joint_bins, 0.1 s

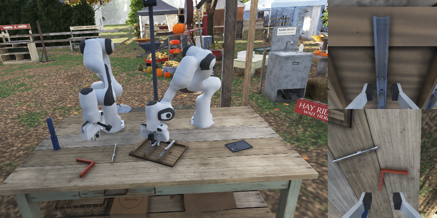R joints -25 0 27 142 0 38 -74, 534 -338 191, 0 0 -100, 97 -23 0, 36. L joints 6 31 37 134 -44 27 51, 389 -11 47, 0 0 -100, 48 88 0, 28. Camera 1645 69 798, -93 -1 -38, 1 100 -5

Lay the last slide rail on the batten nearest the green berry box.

129 131 129 128 125 126 107 115 116 123 140 129 141 135 112 90
